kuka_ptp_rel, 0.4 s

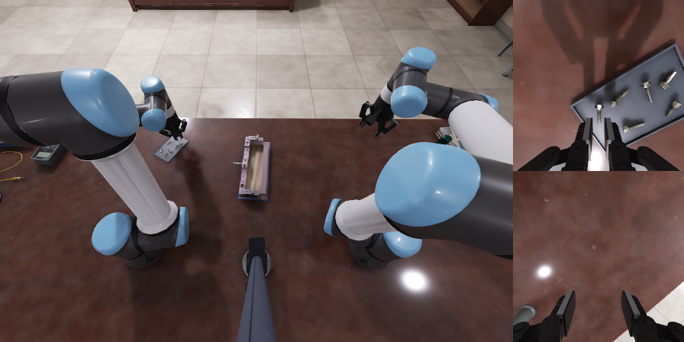R joints -22 -12 121 109 89 26, 465 -432 211, 1 1 -100, 74 67 2, 52. L joints -11 14 122 136 90 17, 551 376 52, 0 -1 -100, -47 89 -1, 13. Camera -94 1 847, 50 0 -87, 1 -100 0

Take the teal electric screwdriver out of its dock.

R: PTP_REL {A1 -13.10, A2 -1.22, A3 -2.23, A4 -3.50, A5 -0.06, A6 -22.21}
